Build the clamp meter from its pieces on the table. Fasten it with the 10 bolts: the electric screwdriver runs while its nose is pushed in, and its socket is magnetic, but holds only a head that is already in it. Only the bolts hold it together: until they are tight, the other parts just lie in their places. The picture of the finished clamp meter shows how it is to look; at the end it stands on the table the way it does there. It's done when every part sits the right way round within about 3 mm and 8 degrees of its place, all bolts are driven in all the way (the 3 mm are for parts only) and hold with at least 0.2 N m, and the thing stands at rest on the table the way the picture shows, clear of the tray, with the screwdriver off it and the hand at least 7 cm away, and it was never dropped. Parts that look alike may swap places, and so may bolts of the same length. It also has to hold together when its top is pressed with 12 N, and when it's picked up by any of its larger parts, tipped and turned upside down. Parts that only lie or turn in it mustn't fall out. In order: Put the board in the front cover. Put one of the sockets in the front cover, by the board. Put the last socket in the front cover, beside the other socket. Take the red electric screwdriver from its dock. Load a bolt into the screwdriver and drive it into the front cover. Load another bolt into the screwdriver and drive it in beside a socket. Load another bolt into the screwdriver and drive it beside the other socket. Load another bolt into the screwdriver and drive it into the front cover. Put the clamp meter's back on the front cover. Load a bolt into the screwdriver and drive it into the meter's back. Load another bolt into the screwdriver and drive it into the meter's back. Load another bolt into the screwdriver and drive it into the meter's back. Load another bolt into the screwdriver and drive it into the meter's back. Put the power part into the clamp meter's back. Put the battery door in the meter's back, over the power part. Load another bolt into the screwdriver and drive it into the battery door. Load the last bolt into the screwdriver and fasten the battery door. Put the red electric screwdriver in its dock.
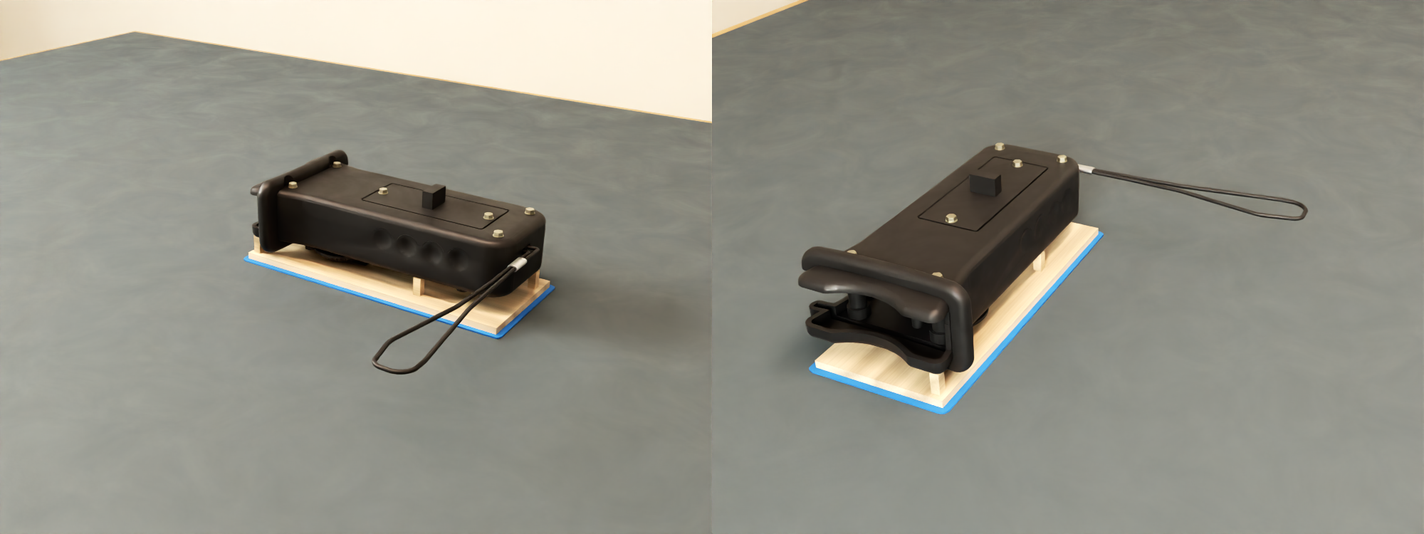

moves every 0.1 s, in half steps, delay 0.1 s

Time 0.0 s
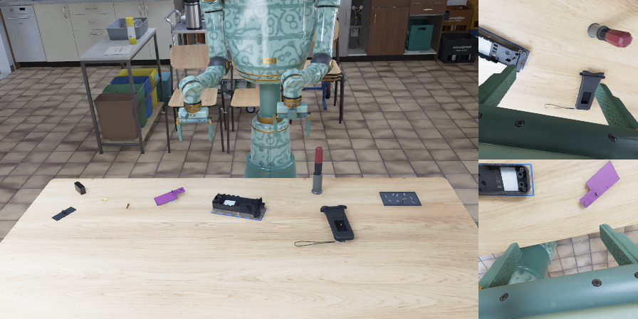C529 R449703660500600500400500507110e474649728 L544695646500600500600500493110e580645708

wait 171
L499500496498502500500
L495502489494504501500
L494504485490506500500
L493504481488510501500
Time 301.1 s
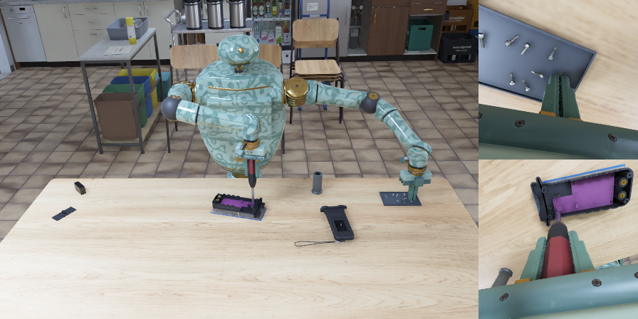C529 R504730632501600503403500526029e434659640 L667769638500600500600500506002e631683694

L487460499501512504500
L471460499502526508500
L454466497501544512500
L439478496500560518500
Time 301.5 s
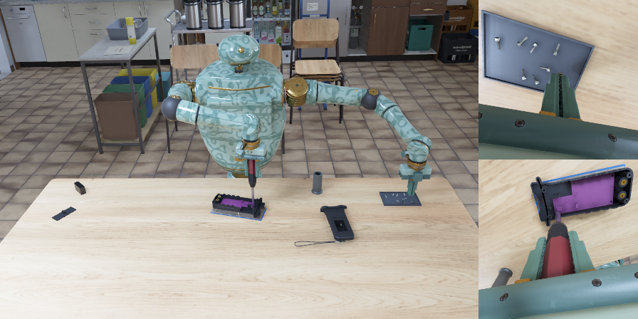C529 R504729632501600502403500526029e434659640 L662761638497600501599503491002e632679697

L426488493499572523500
L420490493496578524500
L416488494494580526500
L420486495490578527500
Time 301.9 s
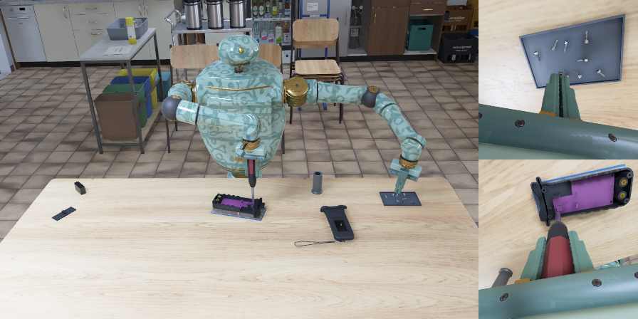C529 R504730632501600503403500526029e434659640 L646758636482598505578517439002e632678697

L422486492486578528500
L422488494484576529500
L421490497481576531500
L421492497477574532500
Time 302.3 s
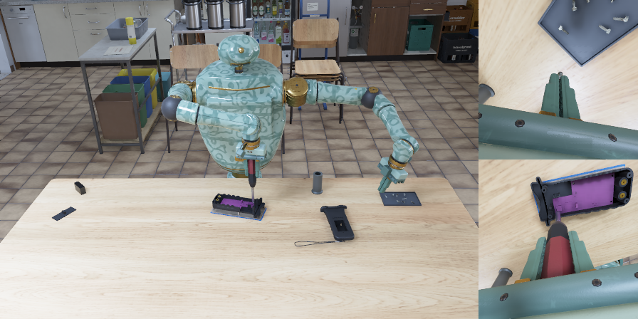C529 R504729632501600502403500526029e434659640 L629755635466594511525520405002e632679696

L418492493475572531500
L414492492471570532500
L414492494469568534500
L415492496465568535500
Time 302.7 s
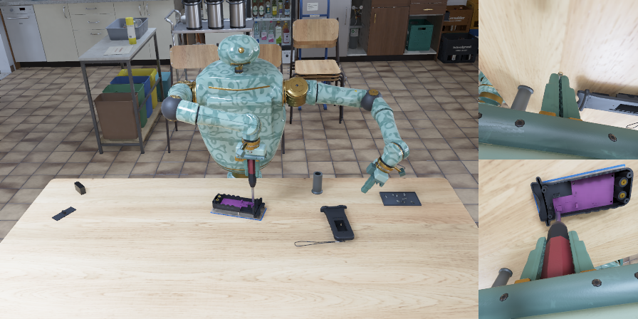C529 R504729632501600502403500526029e434659640 L610754634451586516468500405002e631682693

L415494496462566536500
L416494494460564537500
L418494491458560537500e492514475
L420492491456558538500
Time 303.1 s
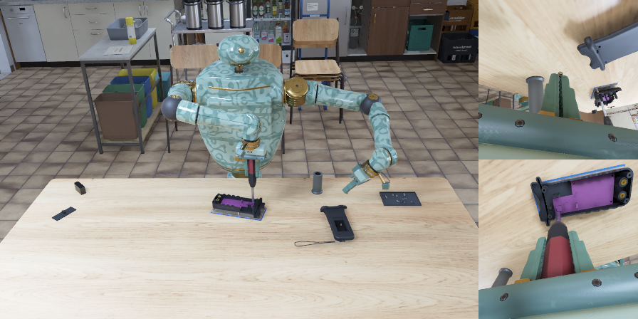C529 R504729632501600502403500526029e434659640 L591752633438576521432461437002e630685688

L422492492454556538500
R500498502 L420496493450554539500
L420496493446552540500
L420496493446548540500
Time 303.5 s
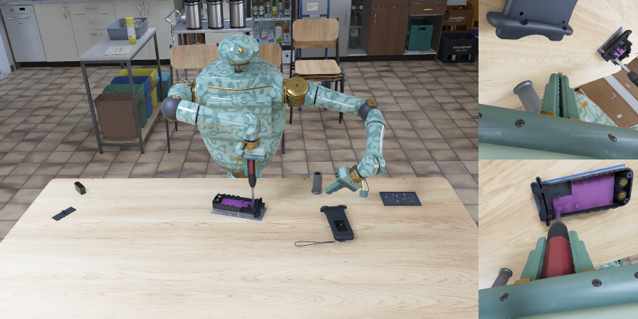C529 R504730632501600502403500526029e434659640 L576751632428565524431430482002e628689684

L420496493444546541500
R500490500 L422496494442542541500
R500480498 L424498494441540543500
R500462498 L424500492439538544500
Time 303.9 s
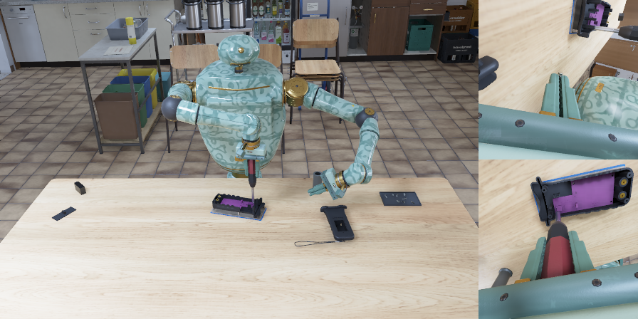C529 R504729632501600502403500526029e434659640 L558751630419552527459416536002e624696679

R501444498 L425504490438534542500
R511434493 L423506490436530542500
R524438490 L424506494437526544500
R550454484 L427504495435524545500
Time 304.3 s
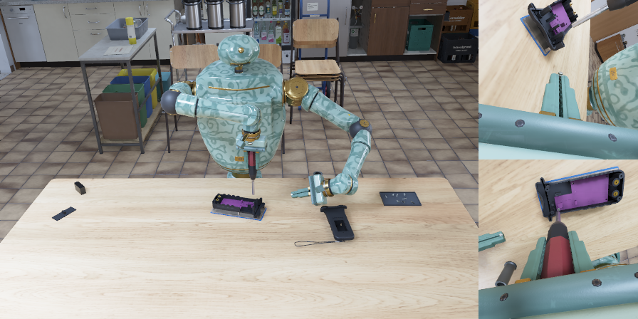C529 R506717630501600503404500526029e436651643 L539752628411534530505442581002e614709672

R565472478 L427502495434520543500
R561492479 L437502495443516537500
R548506484 L450502496454510530500
R527510493 L467502498472506519500
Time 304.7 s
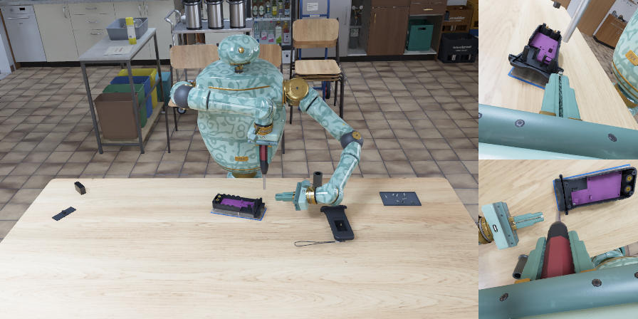C529 R519712626500600503403499526029e450651644 L524753627407519531530488595002e606718670

R512508499 L484500500486502510500
hold
L499498502498500500500
hold
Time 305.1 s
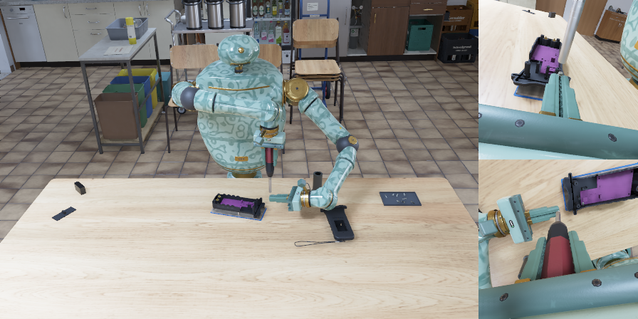C529 R521714625501600502403500526029e452652644 L521753626406516531532501595002e604720669

hold
L500500500
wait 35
R500500502
R500506502
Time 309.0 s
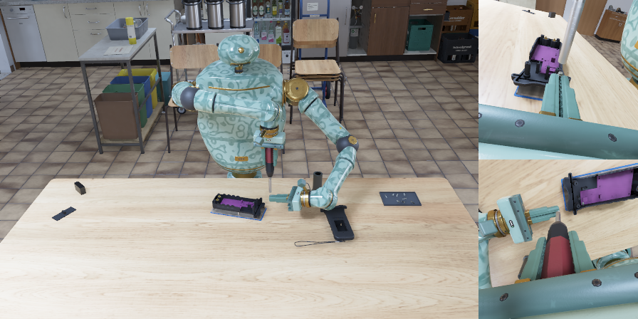C529 R521714625501600503403500526029e452652644 L521753626406516531532501595002e604720669

R499510502
R499512502
R499512502 L500498502
R499510502
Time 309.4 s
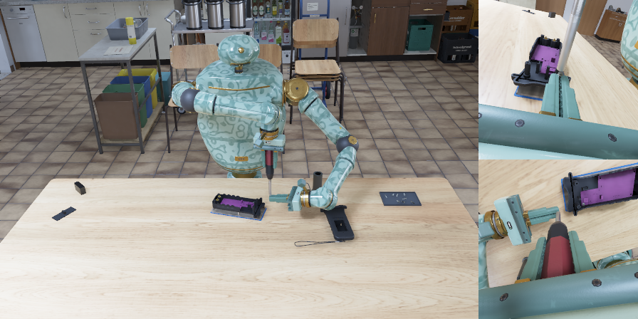C529 R521718625501600503403500526029e451654644 L521753626406516531532501595002e604720669

R499506502
R499504502
R499506502
R499506502
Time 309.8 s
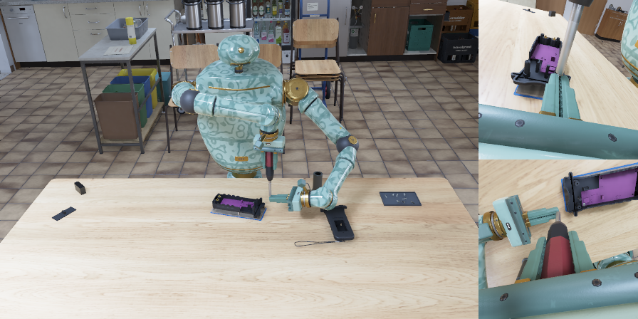C529 R521718625501600503403500526029e451655643 L521754626406516531532501595002e604720669

R499508502
R499508502
R499508502
R500510500
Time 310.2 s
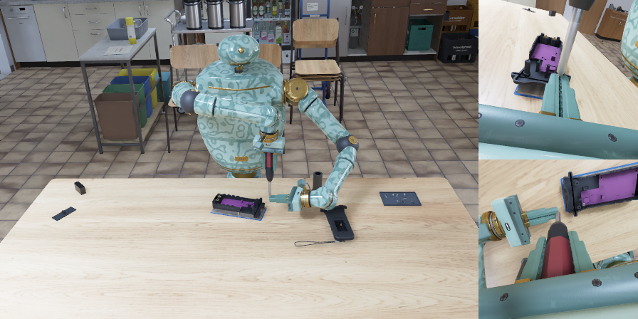C529 R521720626501600503403500526029e451655643 L521754626406517531532501595002e604720669

hold
hold
R498502500
R499498502
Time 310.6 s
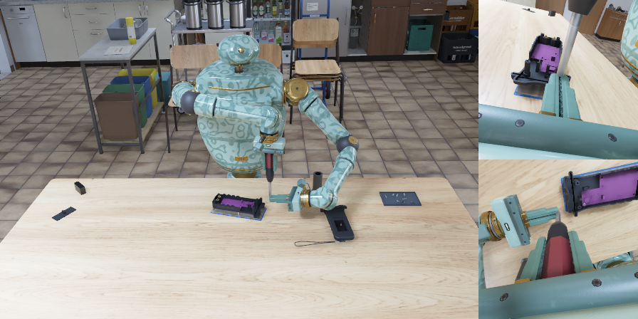C529 R521720626501600503403500526029e451656643 L521754626406517531532501595002e604720669

R499496502
hold
hold
hold
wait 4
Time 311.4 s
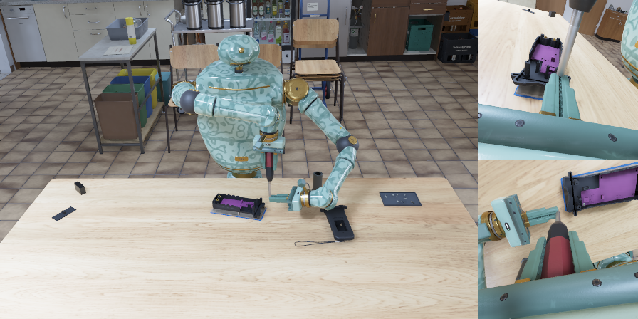C529 R521719626501600503403500526029e451655643 L521754626406516531532501595002e604720669

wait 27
L498496500500500500515
L498496500500500500513
L500498502
hold
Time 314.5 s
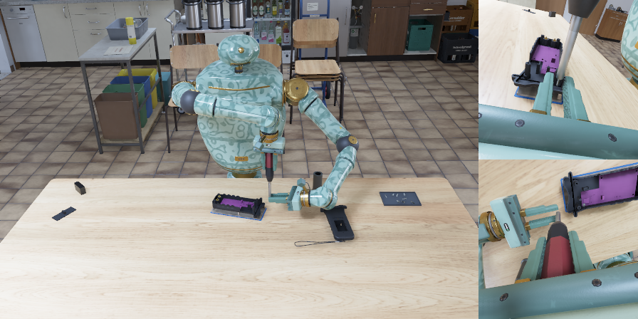C529 R521720626501600503403500526029e451655643 L521753626406516531532501595015e604720669

hold
L504500499
L508498498
R496496501 L520496497507500496500
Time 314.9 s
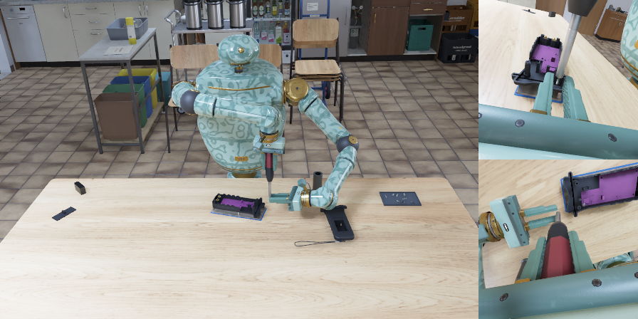C529 R521720626501600503403500526029e451655643 L522753626406516531532500595015e604720669

R490494502 L536496497516498490500
R472492503 L549494500532492478500
R450486504 L557492507548488468500
R427484506 L560492510560482460500e542450512
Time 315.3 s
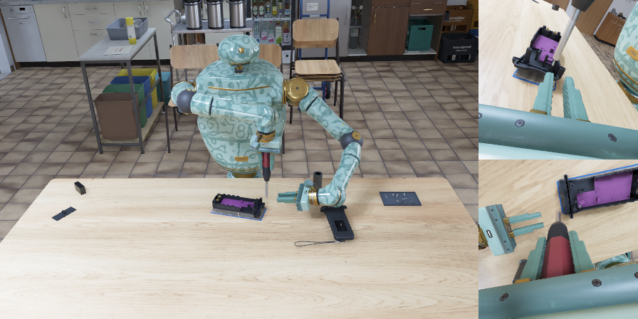C529 R517719626501600502403500526029e448654643 L531752626407522531526479594015e608716670

R411486506 L561492512566478457500
R401486508 L563492511567474455500
R399488508 L563492513567470455500
R401496508 L563490511565466455500
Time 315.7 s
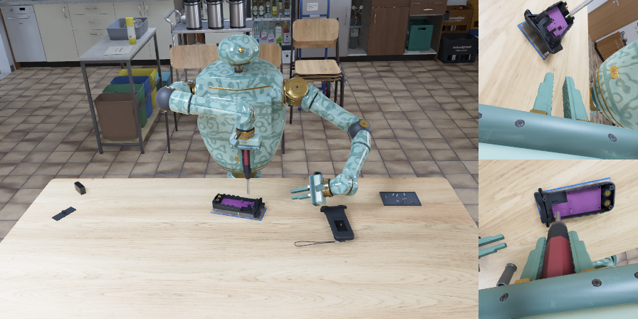C529 R494716627501600502403501526029e424650643 L546751628413540528489428569015e619702675

R405504507 L563494511564464458500
R413512505 L562498509564460458500
R422518503 L562502509561458456500
R445524503 L563502511559456457500
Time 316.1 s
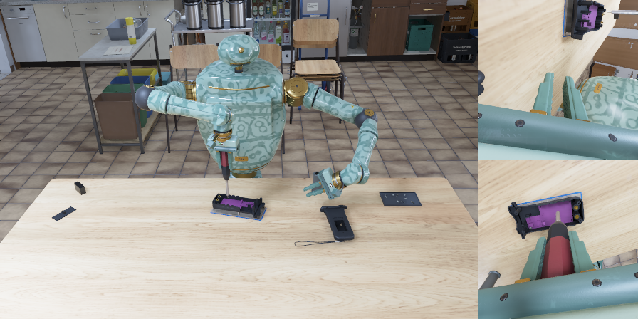C529 R475719629501600502403500526029e406651648 L560750630421555526449417520015e625694680

R467528502 L564504511558450459500
R486522501 L567506512556446459500
R496510501 L567506514554446460500
R500504500 L567508514550444461500
